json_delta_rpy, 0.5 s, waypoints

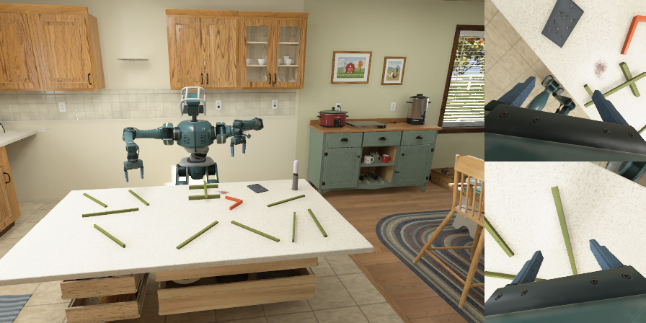R 535 -395 890, 1 -1 -100, -54 84 -1, 90. L 428 309 1009, -1 0 -100, 66 -75 0, 110. Base. Camera 2493 57 1568, -95 13 -29, 13 99 0

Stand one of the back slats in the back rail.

{"right": {"position": {"x": 89.2, "y": 58.3, "z": -81.6}, "rotation": {"roll": 0.1, "pitch": 0.2, "yaw": 0.0}, "grip": 0.37}}
